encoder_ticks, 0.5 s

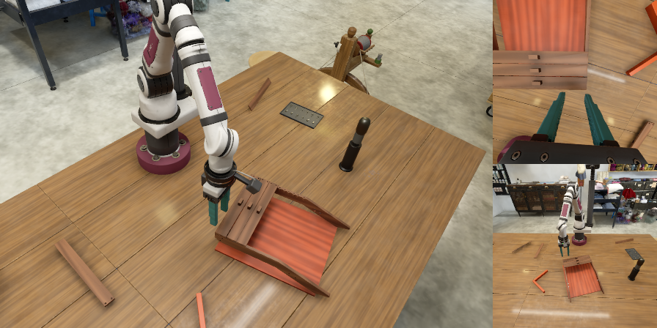R joints 18 25 114 -11 48 138, 346 -105 118, 1 1 -100, 20 -98 -1, 38. Camera 682 -484 829, -41 56 -72, 75 65 8
2248,2328,3342,1918,2597,3614,38

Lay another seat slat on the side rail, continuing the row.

2460,2362,3350,1918,2547,3478,39
